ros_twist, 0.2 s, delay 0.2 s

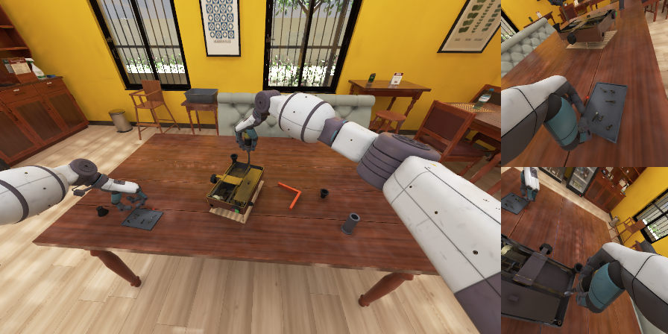R 933 14 231, 4 -12 -99, 50 86 -9, 23, tips 21 31 152, 33 74 154, 9 73 154. L 714 543 29, -17 -1 -98, -54 84 8, 2, tips 24 -42 133, 27 -75 136, 9 -54 93. Base. Head 0 38. Camera 217 0 663, 79 0 -62, 0 -100 0

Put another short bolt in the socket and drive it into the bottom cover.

right_twist: {linear: {x: -0.003, y: -0.008, z: -0.005}, angular: {x: 0.02, y: 0.00, z: 0.00}}
right_gripper: {position: 0.007}
right_thumb: {thumb_x: 0.000, thumb_y: 0.000, thumb_z: 0.000}
right_index: {index_x: 0.000, index_y: 0.000, index_z: 0.000}
right_middle: {middle_x: 0.000, middle_y: 0.000, middle_z: 0.000}
left_twist: {linear: {x: 0.000, y: 0.000, z: 0.000}, angular: {x: 0.00, y: 0.00, z: 0.00}}
left_gripper: {position: 0.002}
left_thumb: {thumb_x: 0.000, thumb_y: 0.000, thumb_z: 0.000}
left_index: {index_x: 0.000, index_y: 0.000, index_z: 0.000}
left_middle: {middle_x: 0.000, middle_y: 0.000, middle_z: 0.000}
cmd_vel: {linear: {x: 0.000, y: 0.000}, angular: {z: 0.00}}
head: {pan: 0.00, tilt: 0.00}
